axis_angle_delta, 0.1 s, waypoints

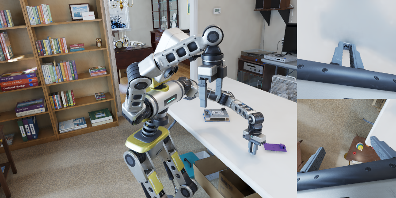R 442 -231 1277, 0 1 -100, -1 100 1, 110. L 477 256 785, 0 0 -100, -94 34 0, 17. Base. Camera 755 -923 1580, -61 70 -37, 77 63 -8

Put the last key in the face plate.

right position: 0.0 0.0 0.0; rotation: 0.08 -0.44 0.89 0.8
left position: -0.1 0.2 2.1; rotation: -0.30 -0.78 -0.55 0.1; gripper: 1.3
